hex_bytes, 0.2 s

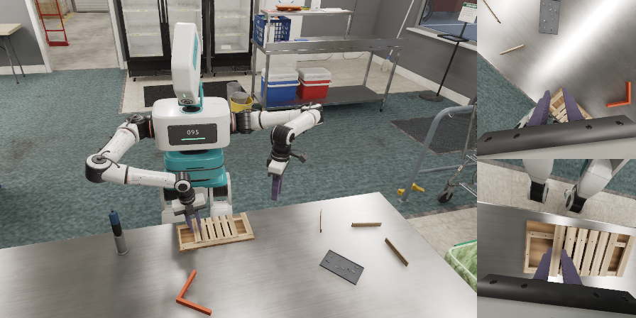R -154 995 963, 15 99 3, 96 -15 24, 23. L 166 772 935, 0 100 0, -39 0 -92, 32. Base. Camera 1035, 2 55 83, 100 -3 0

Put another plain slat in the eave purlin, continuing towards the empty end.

7FC7F58357EB7E67FBFFC800800800800800800C08800800800
